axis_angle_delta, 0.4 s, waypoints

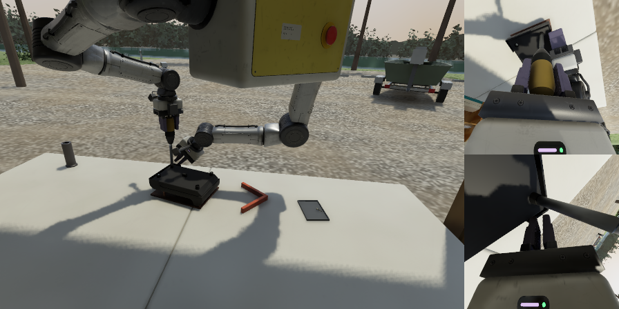R 463 -3 847, 57 35 -74, 64 37 67, 8. L 453 38 1001, 0 0 -100, 0 -100 0, 37. Base. Camera -399 413 1287, 72 -57 -40, -61 -79 3

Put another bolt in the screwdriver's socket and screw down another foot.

right position: -0.1 0.0 -0.5; rotation: -0.75 0.60 -0.29 0.3; gripper: 1.0
left position: -0.2 0.3 -0.5; rotation: -0.71 0.71 -0.05 0.8; gripper: 2.7
